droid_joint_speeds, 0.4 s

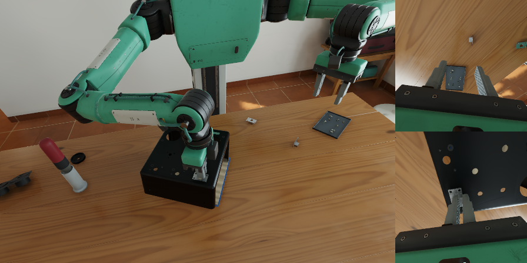R joints 69 35 -69 97 74 -100 -6, 604 -161 147, 0 1 -100, -90 44 0, 7. L joints 88 58 -82 123 -87 96 5, 474 256 232, 0 0 -100, -86 -50 0, 54. Torso joints 607. Camera 964 -194 624, -74 7 -67, 16 98 -8

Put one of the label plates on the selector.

[0.00, 0.00, 0.00, 0.00, 0.00, 0.00, 0.00, 1.00, 0.00, 0.00, 0.00, 0.00, 0.00, 0.00, 0.00, 0.51, 0.000]
